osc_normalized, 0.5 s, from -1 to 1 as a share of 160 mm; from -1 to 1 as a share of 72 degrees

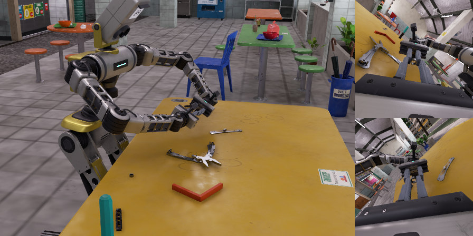R 410 129 141, -2 100 -7, 88 -1 -47, 15. L 409 153 139, 2 -100 7, -88 1 48, 30. Base. Camera 1097 -1511 747, -40 85 -34, 90 43 1

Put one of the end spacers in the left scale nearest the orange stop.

[-0.021, -0.181, 0.012, -0.128, -0.005, 0.043, 1.00, 0.032, 0.130, -0.026, 0.077, -0.002, 0.000, 0.46, 0.000, 0.000, 0.000]
